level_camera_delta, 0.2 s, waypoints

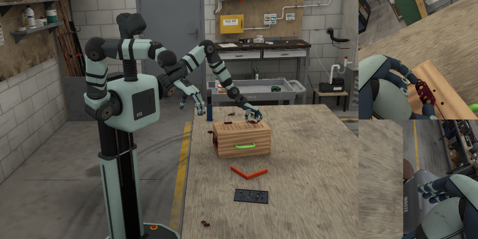R 26 419 1245, 0 100 0, 76 0 -64, 81, tips 13 -10 103, 18 89 104, 3 89 105, -11 90 102. L 374 711 1830, 3 90 -43, -100 0 -6, 22, tips 13 -15 91, 14 -62 92, 5 -38 53, -9 -36 47. Base. Camera 892, -2 34 94, 100 5 0

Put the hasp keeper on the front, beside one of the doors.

R500500499500500500500t500500500 L502503501500499500485t500494498i501507498m500500500r500500500 B500500500
